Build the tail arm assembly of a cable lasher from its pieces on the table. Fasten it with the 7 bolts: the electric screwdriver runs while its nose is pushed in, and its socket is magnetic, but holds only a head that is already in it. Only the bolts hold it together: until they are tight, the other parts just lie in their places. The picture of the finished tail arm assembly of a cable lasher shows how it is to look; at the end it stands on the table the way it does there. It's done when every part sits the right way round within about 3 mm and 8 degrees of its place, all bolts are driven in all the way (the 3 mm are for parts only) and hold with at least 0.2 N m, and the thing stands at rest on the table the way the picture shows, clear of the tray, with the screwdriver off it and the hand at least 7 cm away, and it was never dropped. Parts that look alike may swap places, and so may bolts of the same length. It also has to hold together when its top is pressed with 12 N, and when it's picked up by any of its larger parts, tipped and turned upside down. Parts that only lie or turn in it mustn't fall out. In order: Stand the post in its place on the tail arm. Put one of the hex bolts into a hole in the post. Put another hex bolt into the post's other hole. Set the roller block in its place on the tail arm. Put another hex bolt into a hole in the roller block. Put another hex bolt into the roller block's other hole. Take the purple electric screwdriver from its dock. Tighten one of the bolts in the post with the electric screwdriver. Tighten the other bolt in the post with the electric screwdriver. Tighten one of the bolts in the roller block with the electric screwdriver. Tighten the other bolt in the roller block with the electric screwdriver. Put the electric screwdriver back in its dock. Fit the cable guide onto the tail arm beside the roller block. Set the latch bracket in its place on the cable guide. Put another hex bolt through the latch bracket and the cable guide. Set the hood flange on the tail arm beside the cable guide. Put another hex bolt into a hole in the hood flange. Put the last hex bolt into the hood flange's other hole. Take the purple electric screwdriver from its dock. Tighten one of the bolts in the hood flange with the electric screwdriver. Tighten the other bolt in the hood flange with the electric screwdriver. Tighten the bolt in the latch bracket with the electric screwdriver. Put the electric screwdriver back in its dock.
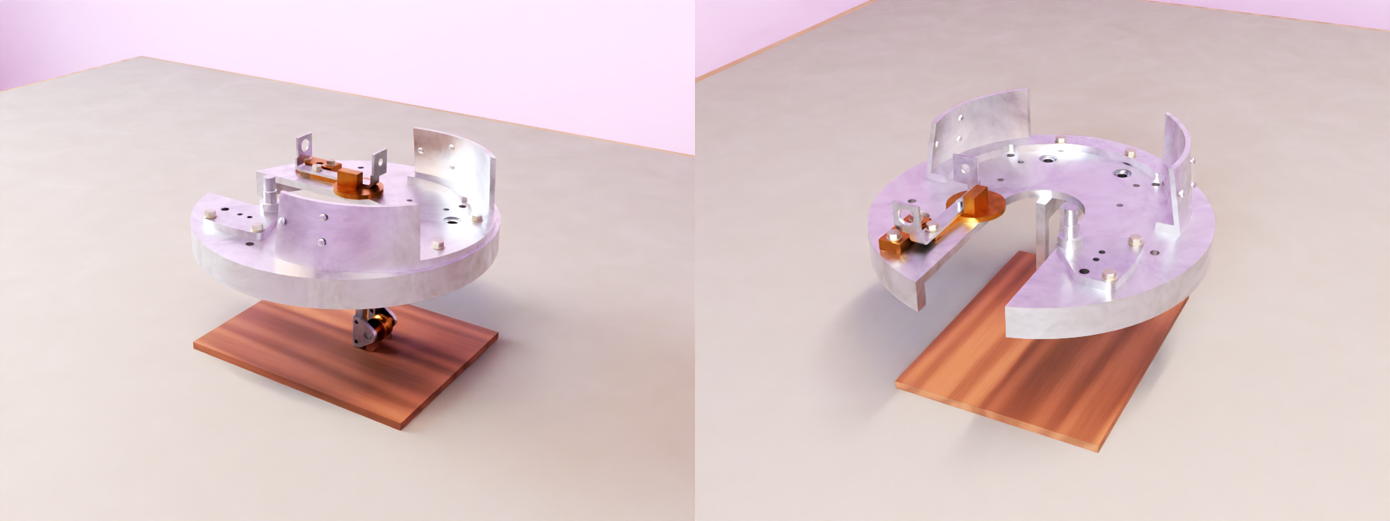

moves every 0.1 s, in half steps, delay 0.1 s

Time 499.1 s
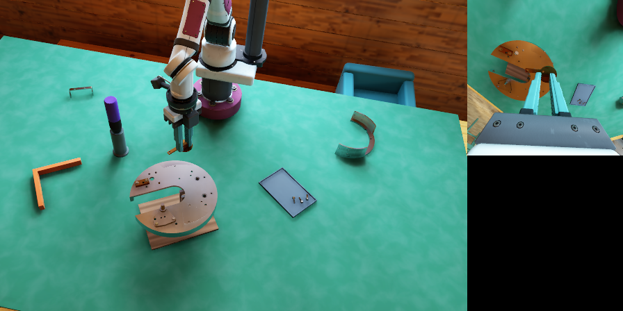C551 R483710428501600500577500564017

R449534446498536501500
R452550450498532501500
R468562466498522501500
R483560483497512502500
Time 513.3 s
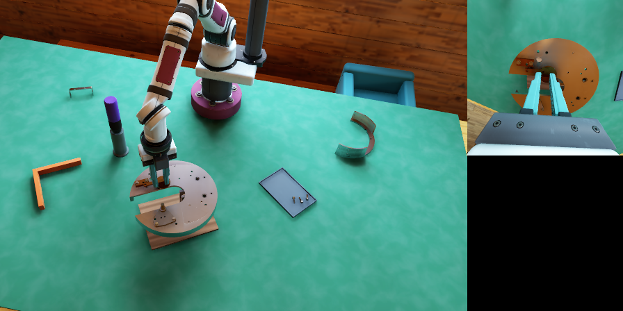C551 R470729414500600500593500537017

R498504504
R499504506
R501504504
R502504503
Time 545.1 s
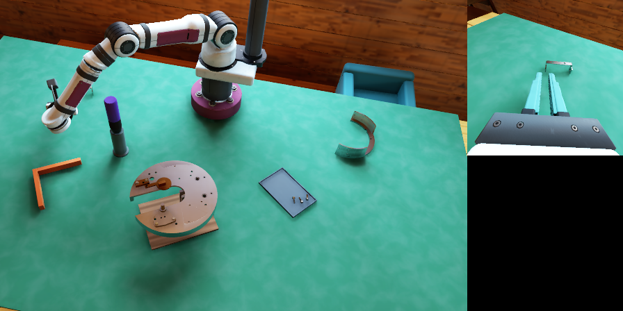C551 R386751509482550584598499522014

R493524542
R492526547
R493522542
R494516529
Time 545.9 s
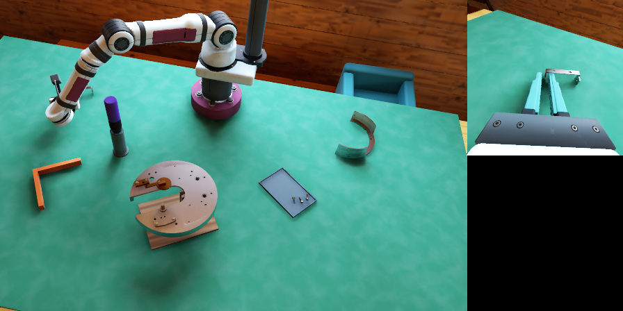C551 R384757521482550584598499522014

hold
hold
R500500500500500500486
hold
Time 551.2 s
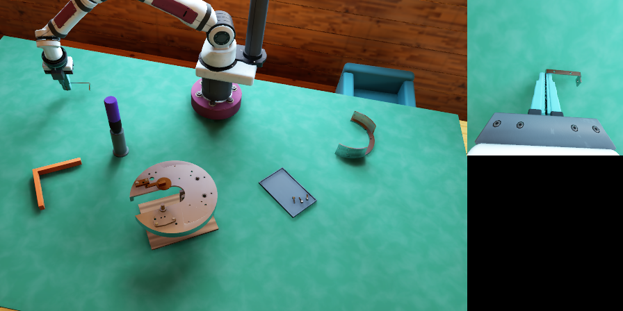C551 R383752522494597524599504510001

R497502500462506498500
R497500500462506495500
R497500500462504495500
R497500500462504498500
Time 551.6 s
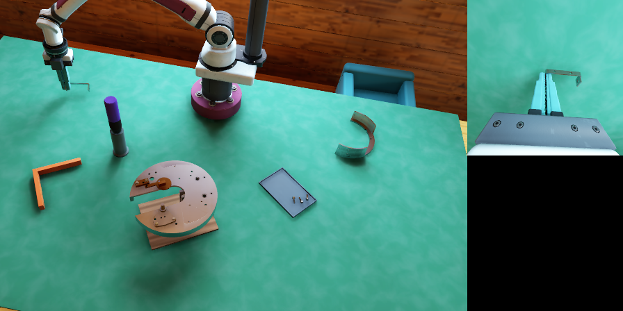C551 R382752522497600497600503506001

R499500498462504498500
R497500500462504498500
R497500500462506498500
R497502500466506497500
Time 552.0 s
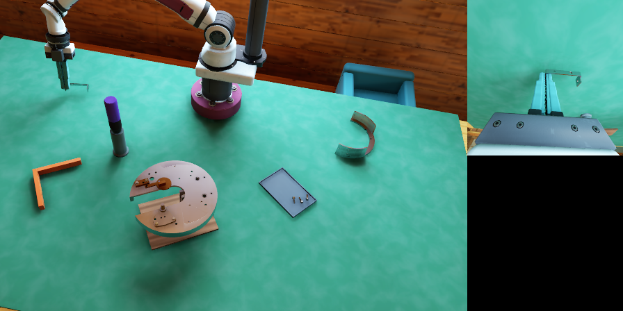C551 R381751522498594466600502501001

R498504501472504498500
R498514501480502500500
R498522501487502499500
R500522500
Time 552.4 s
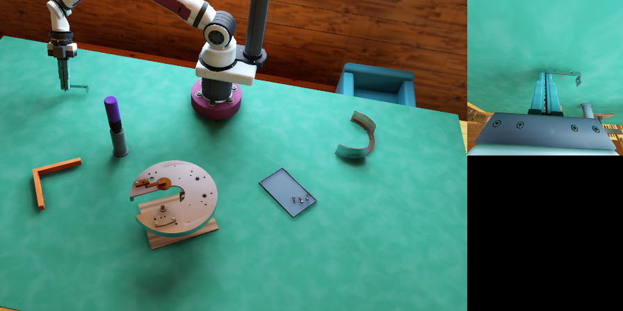C551 R380754523498587451600501498001

R502516499498500501500
R502512499
R500510500
R500506500
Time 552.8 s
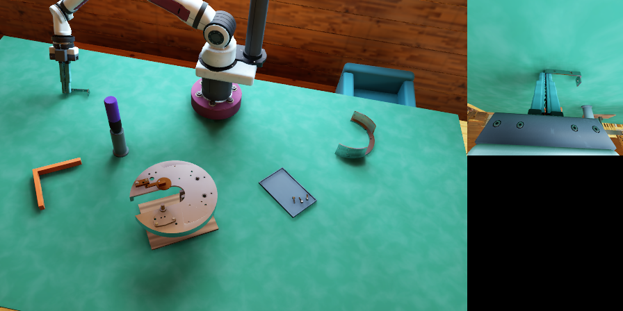C551 R381757523498587451600502498001

hold
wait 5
R500502500500500500514
R500502500500500500513
hold
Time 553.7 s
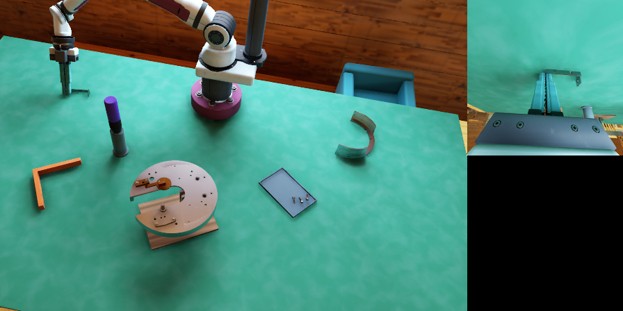C551 R381757523498587451600502498004

hold
R500496503
R501484509
R502472516
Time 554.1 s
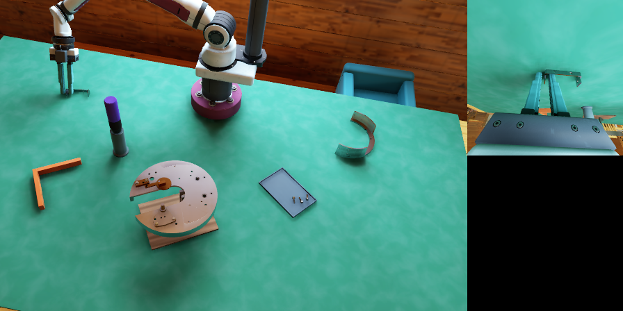C551 R381757523498587451600502498014

R500466520
R498468518
R500482510
R502494503
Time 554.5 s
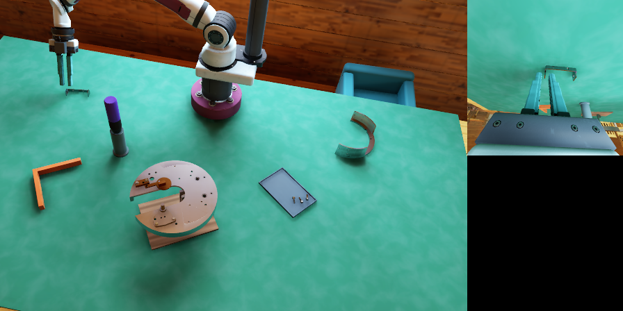C551 R381750527497587451600502498014

hold
R500500500
hold
hold
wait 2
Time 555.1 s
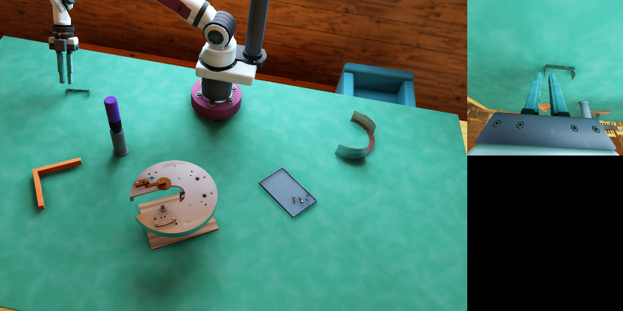C551 R381750527498587451600502498014

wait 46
R500500500500500500540
R500494500504500499540
R500486497509500499540
R504484495516500498540
R505486494525500497538
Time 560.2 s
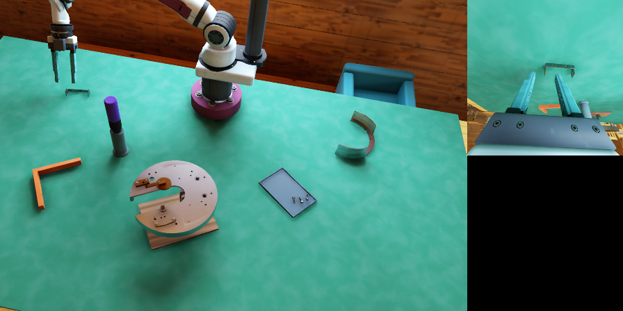C551 R381748526498589455600501498049

R507490493532498497500
R507492493537498496500
R507496493539498497500
R506498491539498497500
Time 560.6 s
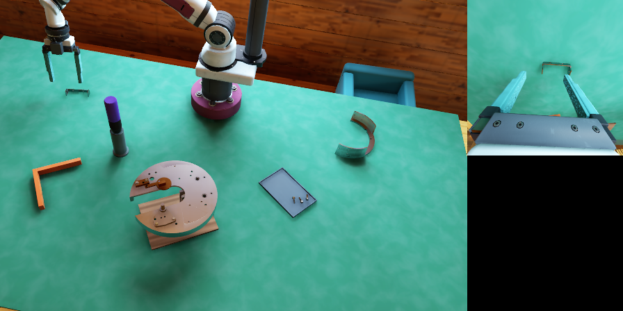C551 R383746525501598481600499499079

R506498491539500497500
R507498493538500498500
R508500494538498498500
R507502493539498497500
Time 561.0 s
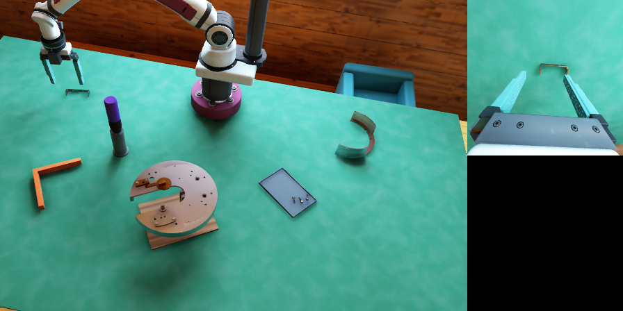C551 R384746523502600505600498499079

R507502493539500497500
R507502493539500499500
R507502493539498499500
R509502491539498499500
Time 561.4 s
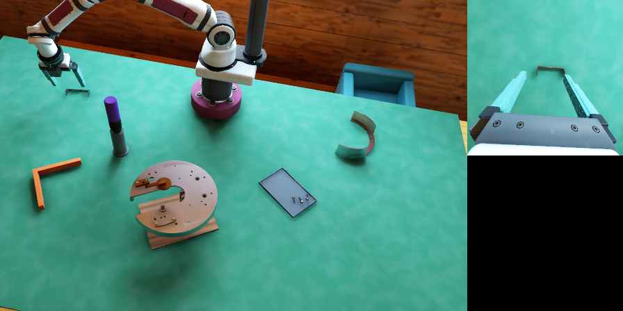C551 R386747521504593537600496499079

R506502491539500499500
R506502491539498499500
R506504491539498499500
R507504493540498501500
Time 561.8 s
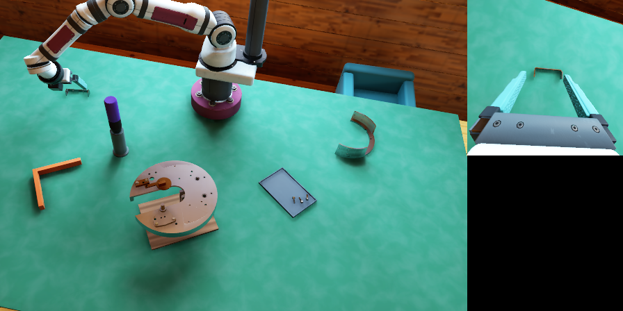C551 R387748519504579562600496499079

R507504493538500502500
R506504491538500502500
R506506491540498501500
R505510489537498500500
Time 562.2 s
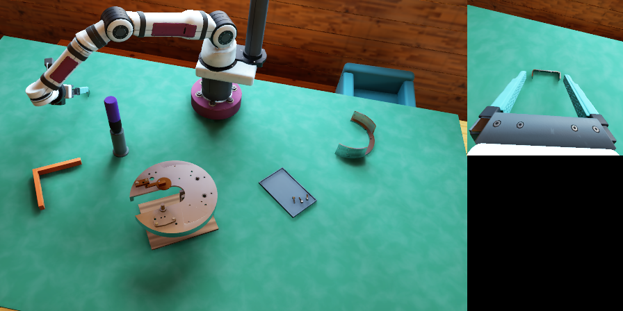C551 R388749517502558582600498499079

R505512489536498502500
R504514492531498502500
R504518495523500501500
R504518495516500501500
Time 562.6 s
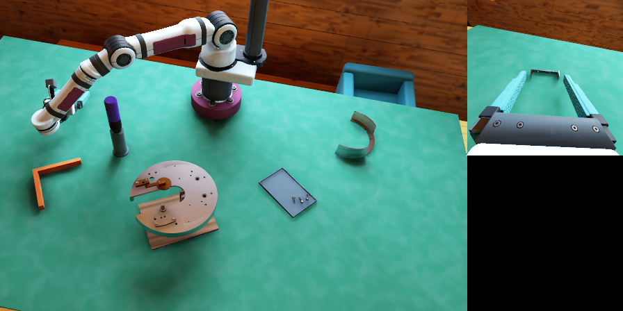C551 R389752516501540592600499499079

R503514498
hold
R498502501502500499500
hold
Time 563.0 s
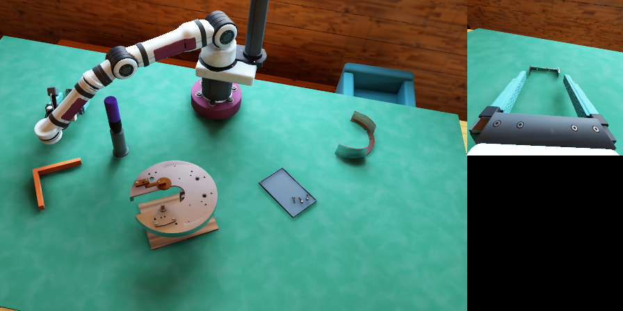C551 R390754515501535594600499499079

R500500500
hold
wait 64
R499504513500502500500
R497508527500504500500
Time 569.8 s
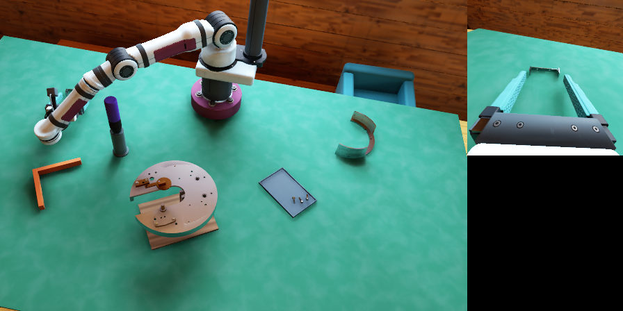C551 R390754516502534594600499499079

R498510531500504500500
R499508526
R500506517
R501504512
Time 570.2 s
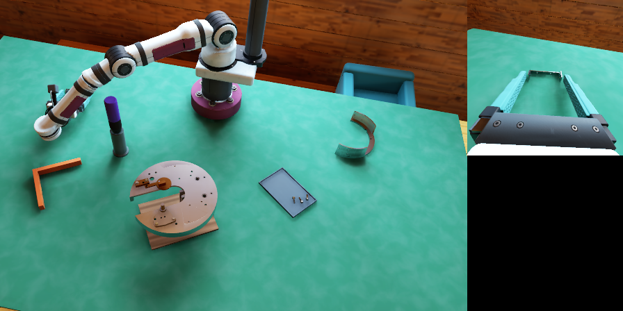C551 R389756521504534594600499496079

R500502510
R499502508
hold
hold
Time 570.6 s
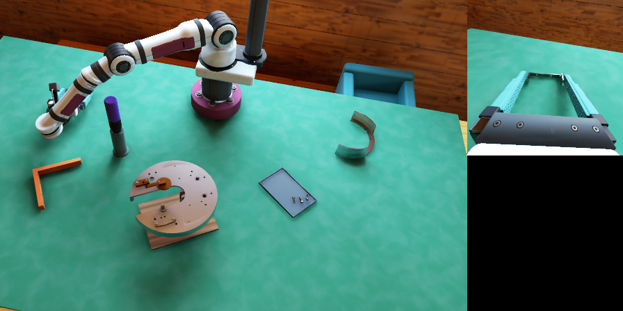C551 R389757524504534594600499496079

R500500500500500500460
R500500500500500500460
R500500500500500500460
R500500500500500500460
R500500500500500500490
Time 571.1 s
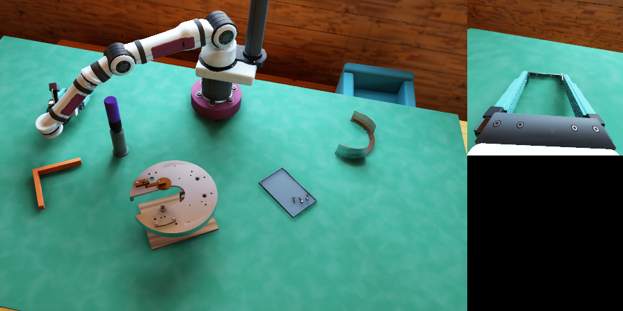C551 R389757524504534594600499496072

R500500500500500500490
R500498500500500500490
R500490500
R501478502
R501468502
R500464500
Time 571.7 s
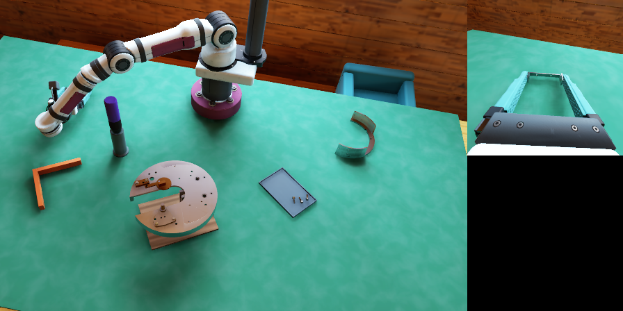C551 R389754524503535594600499497072

R502474499
hold
R500498500
hold
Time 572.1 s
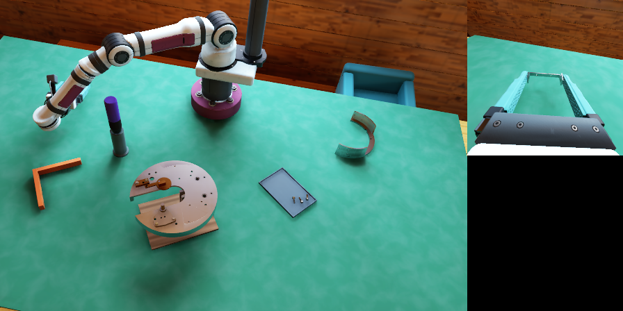C551 R389749524504535594600499497072

hold
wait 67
R500498497
R498490487496498498500
R496480473490498497500
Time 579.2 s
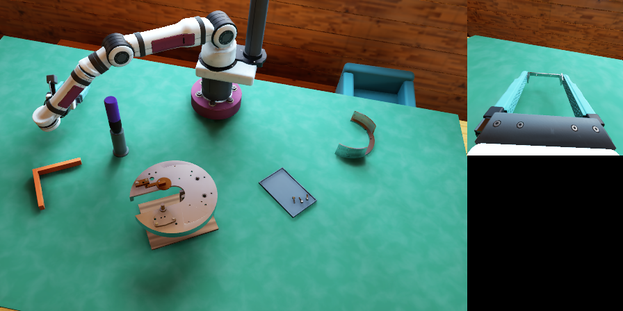C551 R389749522503535593600498497072

R494472450484496492500
R493470429479494488500
R496472415473490487500
R500474404468490486500
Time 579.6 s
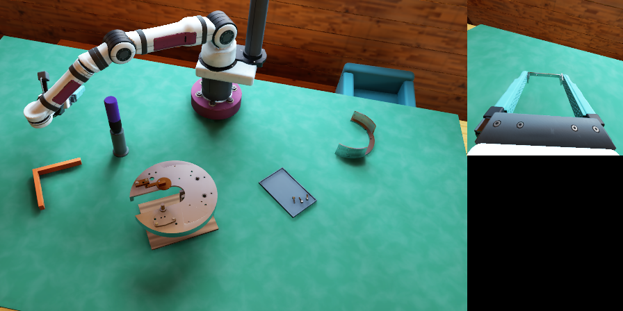C551 R388743508502549587600491503072

R504474399468490486500
R510476397468490486500
R518478398466490487500
R526478398463490487500
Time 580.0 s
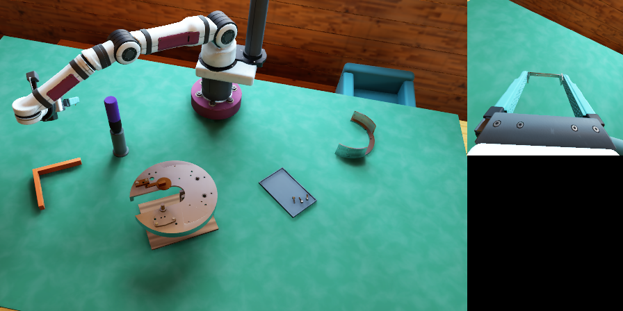C551 R390737487501568574598483514072

R532478396465492488500
R537478397465492488500
R544480400463492490500
R552480401463492490500
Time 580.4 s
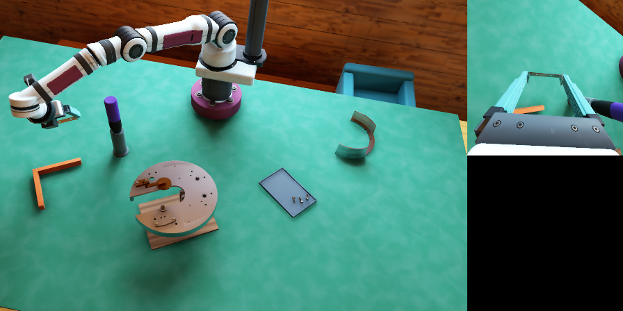C551 R398732465503584554595480525072

R559480404464494491500
R564482407464494491500
R569482414461496491500
R574480418461496491500
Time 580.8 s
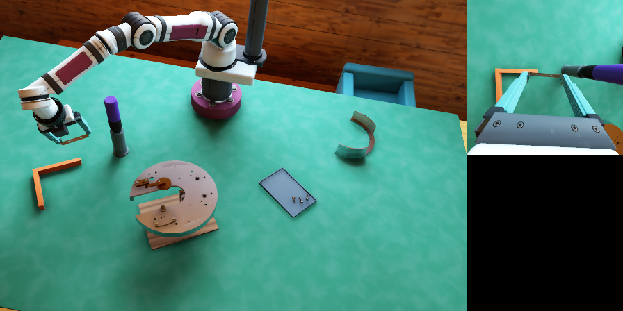C551 R412728446506595531592483535072

R580478423463498492500
R584480428464500494500
R590482433464500494500
R593482438464500494500
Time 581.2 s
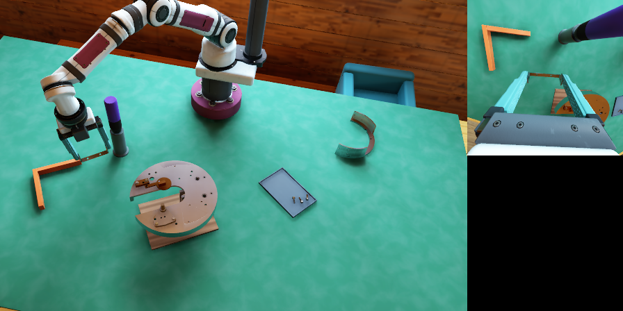C551 R429723430509599506591489540072

R598482445464502494500
R601482452464504494500
R603484461467506494500
R601490470469506495500
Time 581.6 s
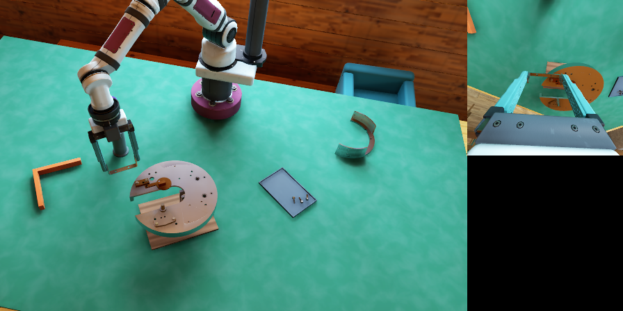C551 R450719420511597480592497540072

R585504478472506495500
R562516487479504495500
R534524496
R514524500496500498500
